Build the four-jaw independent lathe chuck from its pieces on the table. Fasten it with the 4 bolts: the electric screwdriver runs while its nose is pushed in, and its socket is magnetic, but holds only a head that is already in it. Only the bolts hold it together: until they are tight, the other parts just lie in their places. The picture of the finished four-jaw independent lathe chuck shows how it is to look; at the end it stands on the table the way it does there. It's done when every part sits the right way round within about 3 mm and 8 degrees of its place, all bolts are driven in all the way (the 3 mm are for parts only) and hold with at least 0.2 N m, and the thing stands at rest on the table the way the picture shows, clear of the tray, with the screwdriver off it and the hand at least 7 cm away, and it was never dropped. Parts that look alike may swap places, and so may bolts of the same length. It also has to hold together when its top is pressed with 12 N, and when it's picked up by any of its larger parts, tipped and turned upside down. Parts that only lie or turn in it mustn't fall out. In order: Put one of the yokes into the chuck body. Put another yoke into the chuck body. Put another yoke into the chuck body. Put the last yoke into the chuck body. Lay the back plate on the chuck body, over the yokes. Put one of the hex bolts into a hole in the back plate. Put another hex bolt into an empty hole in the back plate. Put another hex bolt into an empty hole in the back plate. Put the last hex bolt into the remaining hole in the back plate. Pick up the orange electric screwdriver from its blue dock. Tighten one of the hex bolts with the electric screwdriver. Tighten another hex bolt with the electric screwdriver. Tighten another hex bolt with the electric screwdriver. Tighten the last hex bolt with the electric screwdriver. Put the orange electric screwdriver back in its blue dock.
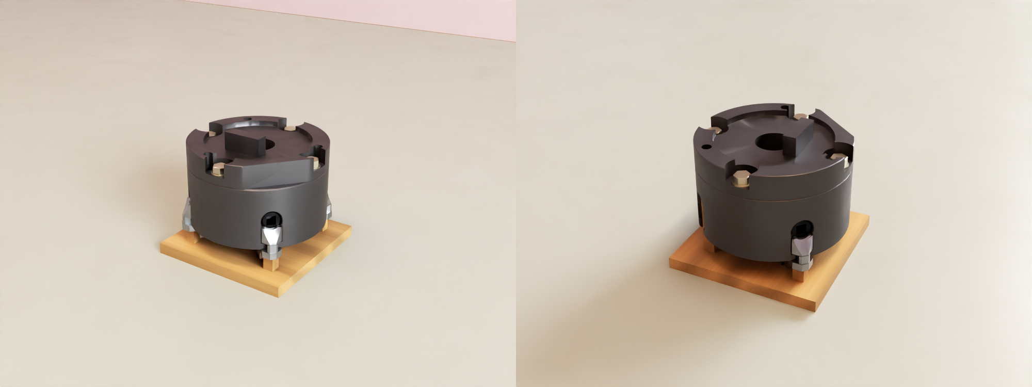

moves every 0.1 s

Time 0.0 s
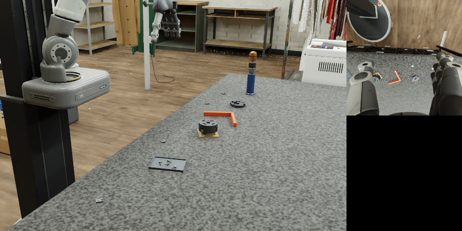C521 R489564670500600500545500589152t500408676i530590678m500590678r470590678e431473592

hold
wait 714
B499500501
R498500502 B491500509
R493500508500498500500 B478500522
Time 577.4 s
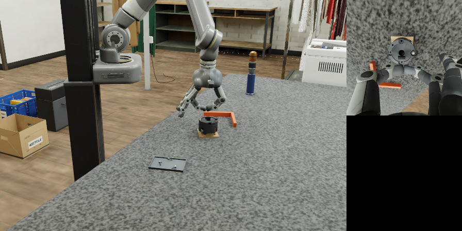C521 R532623585500600505400500500000t500488657i530597675m500507660r470604673e499488648

R487496461496519500500t500496501i500519488m500507501e506506488
R485497456498522500500i500514489m500505501r500510492
R483498454499524500500r500505496
R484499453500525500500i500505495r500504496
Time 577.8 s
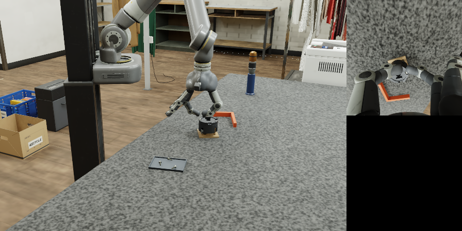C521 R525622567500600500405500530006t500484658i530617663m500514660r470621660e504493641

R484500451500525500500t500499500r500503497
R485503454498523502500r500503497
R486505457495522504500r500505496
R488508462491520510500e523532493
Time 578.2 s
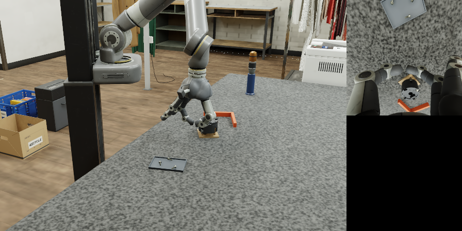C521 R518623544497600498426499567007t500484658i530617664m500514660r470622659e511503630

R489511464487517516500r500503497
R490512465485513520500
R491513467485508522500
R491513466486504523500
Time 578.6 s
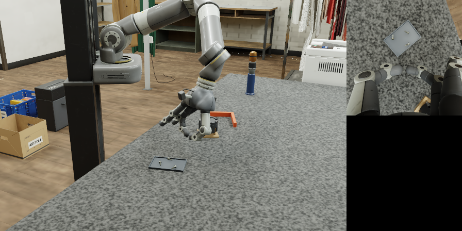C521 R512628528467593482442495582007t500483658i530617664m500514660r470625656e525526631

R491515466486500523500
R492516467487498523500
R494516474490498518500
R496516484493498511500
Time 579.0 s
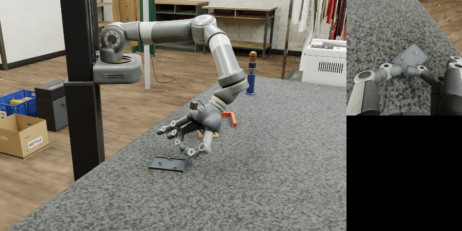C521 R508634514440573468445491583007t500483658i530617664m500514660r470625656e531554628

R497511493496499506500
hold
hold
hold
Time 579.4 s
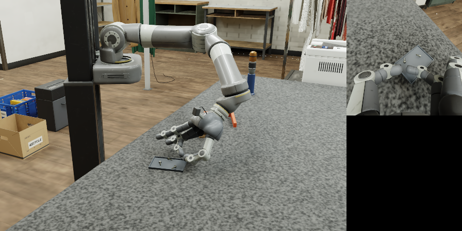C521 R507637512436569465445491583007t500483658i530617664m500514660r470625656e532560628

hold
hold
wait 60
R498501499
R493505496499500502500
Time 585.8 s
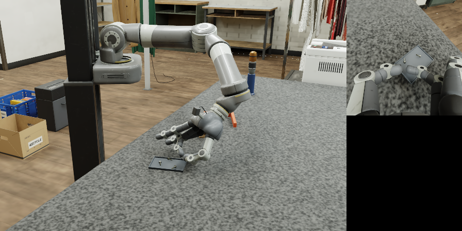C521 R507637512437569465444491583007t500483658i530617664m500514660r470625656e532560628

R489509494498500503500
R489511494499500503500
R491510496499500502500
R495508498
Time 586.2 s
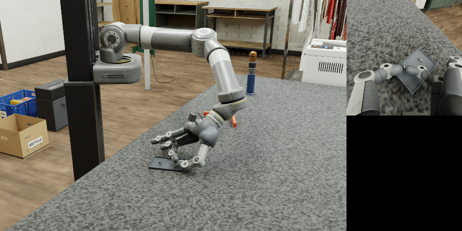C521 R502642509434566464445490583007t500483658i530617664m500514660r470625656e531565626

R498505500
R499502500
R499502500
hold
Rr500499501
Rt500499501
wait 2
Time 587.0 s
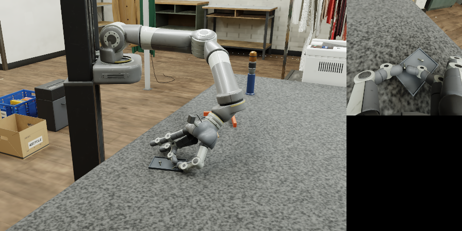C521 R502643509434566463445491583007t500484657i530617664m500514660r470625656e531566626

hold
hold
Rt500499502r500499501
hold
hold
hold
Rt500498501r500499501
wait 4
Rr500500499
hold
Rr500499500
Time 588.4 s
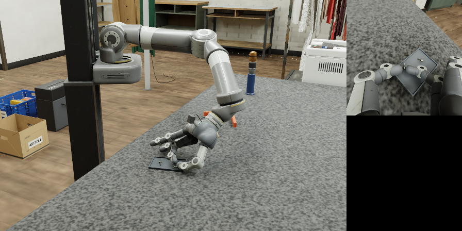C521 R502643509434566464445491583007t500483658i530617664m500514660r470625656e531566626

hold
Rr500500501
Rr500502499
Rr500500501
hold
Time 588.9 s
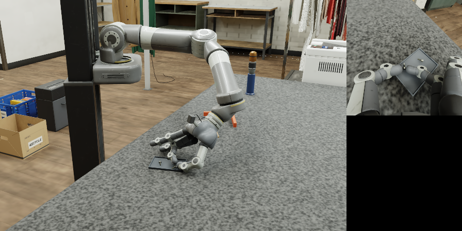C521 R502643509434566463445491583008t500483658i530617664m500514660r470625656e531566627

Rt500498502
Rr500501499
Rr500500499
Rr500499500
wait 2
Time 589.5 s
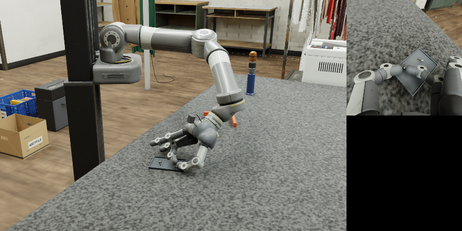C521 R502642509434566463445491583008t500483658i530617664m500514660r470625656e531565627

Rr500500501
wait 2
Rr500499501
Rr500502498
hold
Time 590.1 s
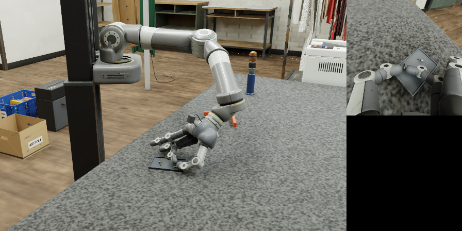C521 R502642509434566463445491583008t500483658i530617664m500514660r470626656e531565627

Rr500499500
hold
Rr500502498
Rt500499501
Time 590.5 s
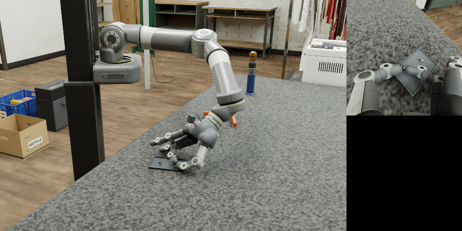C521 R502642509434566464445490583008t500483658i530617664m500514660r470624658e531565627

Rr500505496
R498502500r500502498
Rr500499500
R499502500
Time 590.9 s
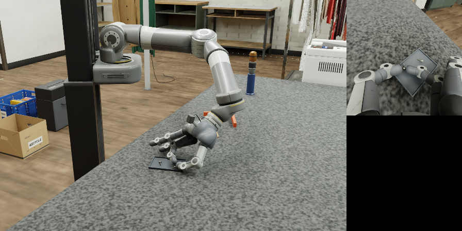C521 R501643509434566463445491583008t500483658i530617664m500514660r470625656e531565627

Rr500499501
Rr500498502
Rr500500501
Rt500499500
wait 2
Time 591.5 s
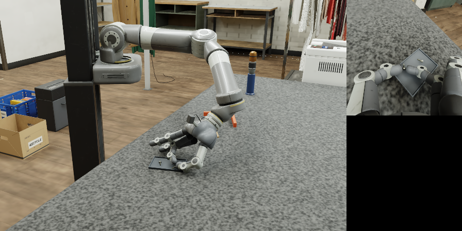C521 R501643509434566464445491583008t500483658i530617664m500514660r470625657e531565627

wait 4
Rr500500499
hold
Rt500499501r500500499
R500502500
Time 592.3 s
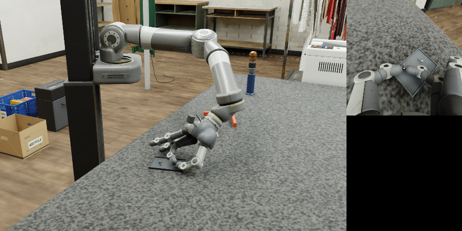C521 R501643509434566464445491583008t500483658i530617664m500514660r470625656e531566627

Rr500499501
Rr500499502
hold
Rr500500501
hold
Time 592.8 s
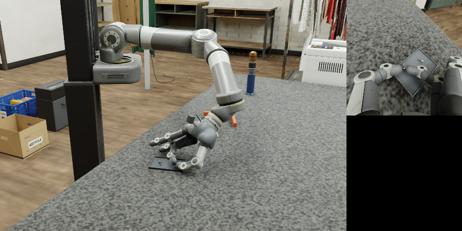C521 R501643509434566464445491583008t500483658i530617664m500514660r470625657e531566626

Rr500502498
Rr500501499
Rt500499502
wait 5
Rt500498501
hold
hold
Rr500500499
hold
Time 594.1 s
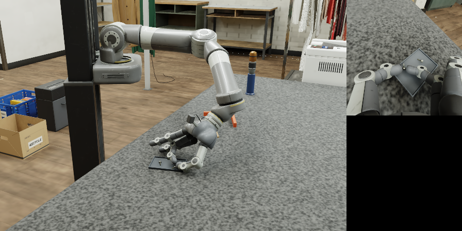C521 R501642509434566464445491583008t500483658i530617664m500514660r470624658e531565627

Rr500500499
Rt500499500r500502497
Rr500502497
Rr500502496
Rr500503495
Rr500505494
Rr500506493
Rr500507492
Rr500507491
Rt500504501i500508493m500495500r500503496
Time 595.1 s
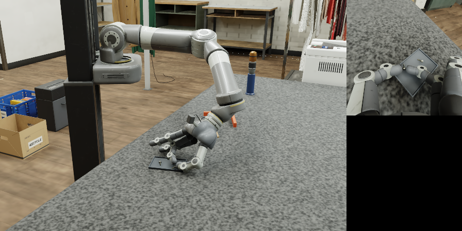C521 R501643509434566464445490583008t500483657i530617664m500514660r470625657e531566626

Rr500500499
Rt500505500m500495500
Rt500505500m500495500r500501499
Rt500504500r500501499
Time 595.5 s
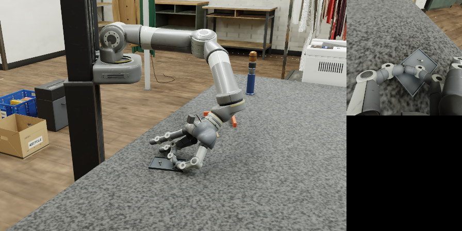C521 R501643509434566464445490583000t500487658i530622660m500510661r470623658e531566626

Rt500500499i500502498m500496498
R500500500t500501498i500499501m500495496r500497502
R501496501i500496503r500495505
R502490501t500503498i500495504m500494496r500494505
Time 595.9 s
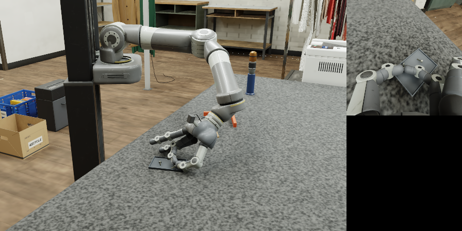C521 R501642509434566464445490583000t500486658i530620662m500509661r470620662e531565626

R502488501t500504498m500494497r500496503e501490502
R501489501i500494504r500496503
R501494500r500495503
Ri500495503r500495503
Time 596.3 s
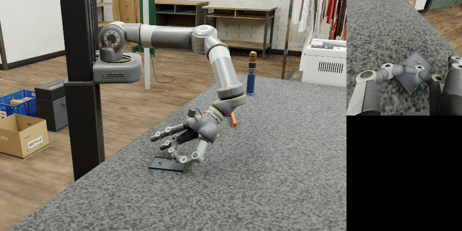C521 R502638509434566464445490583000t500486658i530612667m500509661r470614666e532562627

Ri500495503r500496503
Ri500494503r500494503
Ri500495503r500495503
Rr500497502
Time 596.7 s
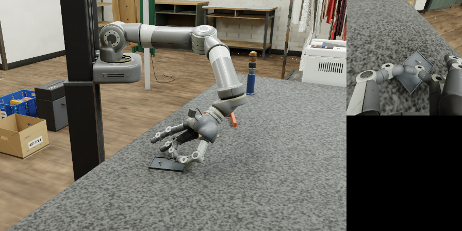C521 R502638509434566464445490583000t500486658i530606670m500509661r470606670e531562627

Rr500499501
hold
hold
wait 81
Rm500495498
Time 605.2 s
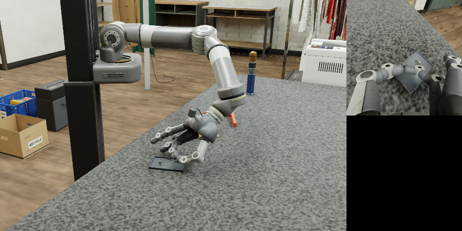C521 R502638509434566464445490583000t500486658i530605671m500509661r470606671e532562627

hold
hold
Rm500494497
hold
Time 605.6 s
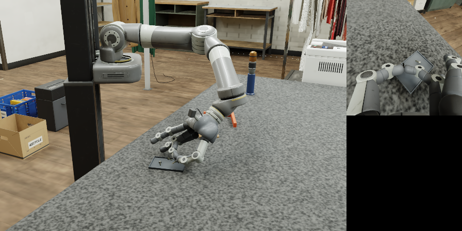C521 R502638509434566464445490583000t500487658i530605671m500509661r470606671e532562627

hold
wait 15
Rt500504498m500493496r500499500
R499498500504500493500i500497502m500492495r500497501
R498497500509501484500i500494503r500495502
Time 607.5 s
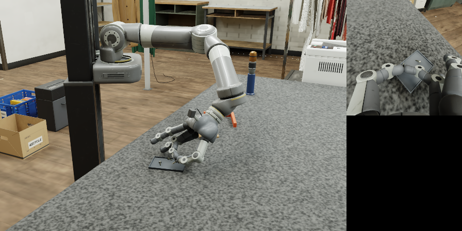C521 R502638509436569465444491583000t500487659i530605671m500509661r470604671e531559626

R496497499512502477500t500505497i500493504r500493503e487449475
R496497498514502473500i500494503r500494503
R497497499516501471500i500495502r500495503
R496496498517501469500
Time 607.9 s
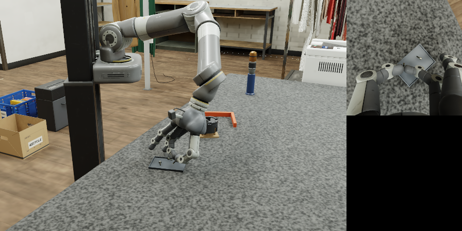C521 R501637509467593484444495583000t500487659i530597675m500509661r470597675e522534612

R498495502515500471500i500498501r500498501
R501493509513498476500r500498501
R508489523509493485500
R514484534503487494500
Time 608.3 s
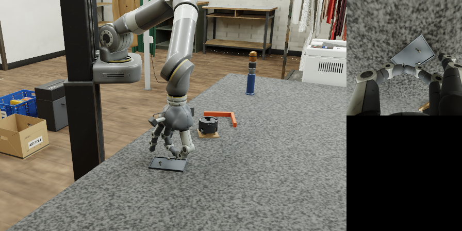C521 R503634514501600501439500579000t500487659i530595676m500509661r470595676e506517600

R518482544500484500500
R520482549499483502500
R520483549498482502500
R521485550498482503500
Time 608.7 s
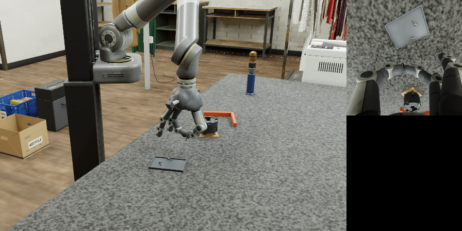C521 R512626535501600499420501561000t500487659i530595676m500509661r470595676e506503618

R520487550498482503500
R519490549498482502500
R519493549498482502500
R520494549498482502500e486483536
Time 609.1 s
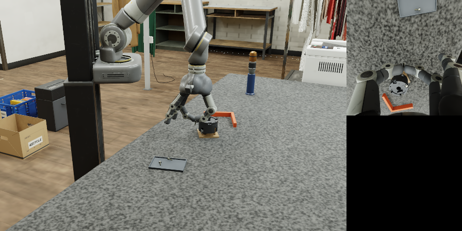C521 R519622554499600495408501539000t500487659i530595676m500509661r470595676e503492637

R521497549498482501500
R520500549498482501500
R519503548497482501500
R517504545497483501500
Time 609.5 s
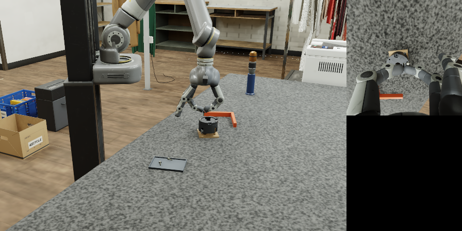C521 R530621579499599490400500508000t500487659i530595676m500509661r470595676e497487652

R512505534499487500500
R507508519500493500500
R503507507
hold
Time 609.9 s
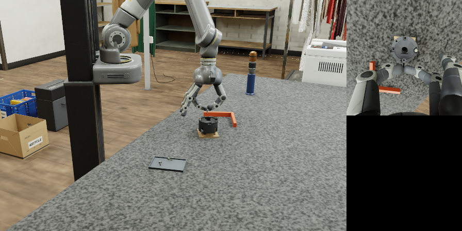C521 R533624589500599488400500495000t500487659i530595676m500509661r470595676e496486657

hold
hold
hold
hold
hold
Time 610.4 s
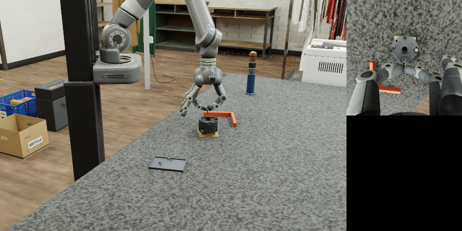C521 R533624589500599488400500496000t500487659i530595676m500509661r470595676e496486657

Rm500493496
hold
hold
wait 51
R500502500
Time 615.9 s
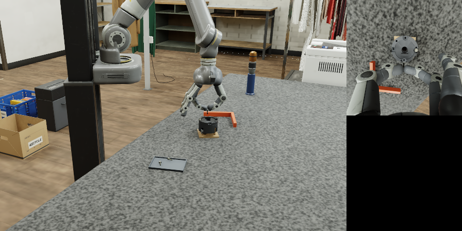C521 R533624589501599489400500496000t500487659i530595676m500509661r470595676e496486657

R500505498
R500507497
R500508496
R499506498
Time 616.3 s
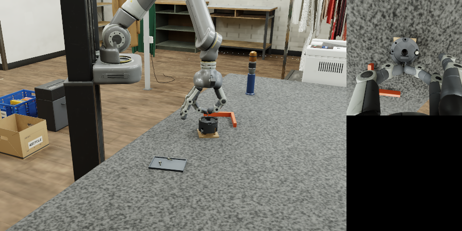C521 R533627587500599488400500496000t500487659i530595676m500509661r470595676e498488655

R499504500
R500503501501500500500
R500502500502500500500
R499501499506500500500
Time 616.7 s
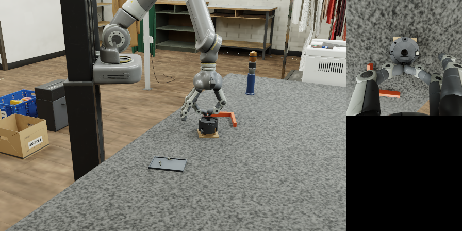C521 R533629588500599490400500496000t500487659i530595676m500509661r470595676e499488654

R499500498510500500500
R500500496514500501500
R500501496516499501500
R501501496516500500500
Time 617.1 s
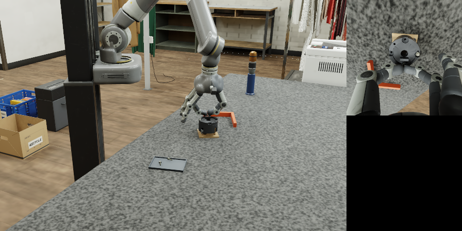C521 R533629587499600509400500495000t500487658i530595676m500509661r470595676e500490643

R500501496515500500500
R500501496514500501500
R500502496514500501500
R500502497513500500500
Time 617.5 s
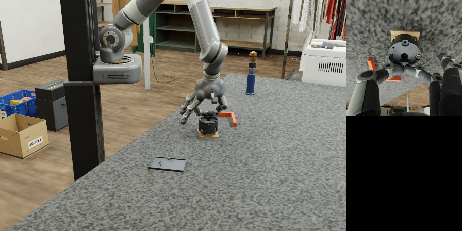C521 R533629586498594533400500495000t500487658i530595676m500509661r470595676e503495630

R500501497511500500500
R501500498507500500500
hold
hold
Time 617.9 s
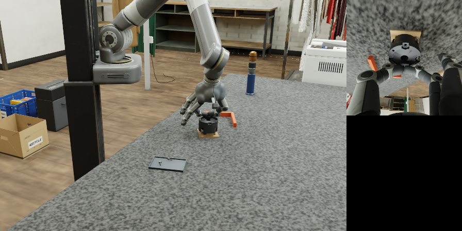C521 R533629585498591540400500495000t500487658i530595676m500509661r470595676e504499623

hold
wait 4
Rt500504498m500494497
Rt500502499m500497499
Rt500499500m500501500
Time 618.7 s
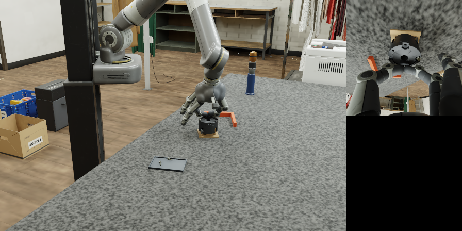C521 R533629585498591540400500495000t500487658i530595676m500509661r470595676e504499623

Rt500498500m500502500
Rt500496500m500504500
Rt500495500m500505500
Rt500495500i500512494m500505500r500512494
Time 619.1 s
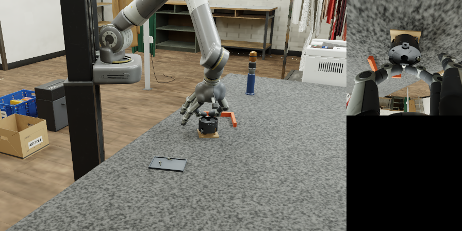C521 R533629585498591540400500495006t500483658i530595676m500513661r470595676e504499623

Ri500519489r500519489
Rt500497500i500519489m500502500r500520488
Ri500516489r500516489
Rt500499500i500512491r500512491
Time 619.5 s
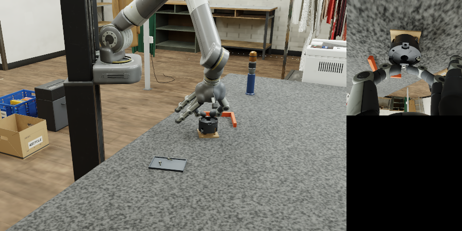C521 R533629585498591540400500495012t500480658i530619662m500515661r470618663e504499623

R500497501498500500500t500501500r500508493
R499492501495500500500t500501500i500505496r500505496
R499488502487500499500t500502500i500504496
R500487503478500499500i500502498r500501499e478469538
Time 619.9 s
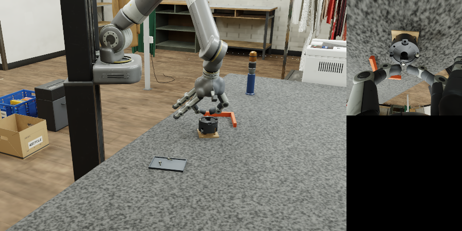C521 R533626585499596527400500495011t500482658i530624658m500516661r470625657e502494630

R500487504475500499500
R500489503478500499500
R500494502486500500500r500501499
R500498500494500500500
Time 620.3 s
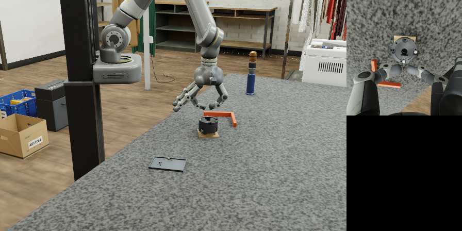C521 R533622586500600501400500495010t500482658i530624657m500516661r470624657e494485645

R500500499498500500500
hold
hold
hold
hold
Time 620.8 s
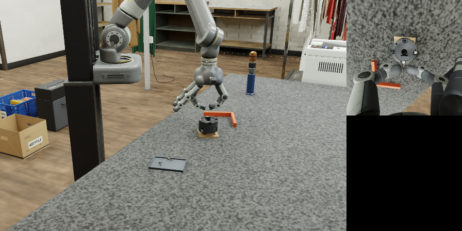C521 R533622586500600500400500495010t500482658i530624657m500516661r470624657e494484646

hold
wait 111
R500500499t500501500m500499499
R495500491498500500500e498498496
R487499481495500501500
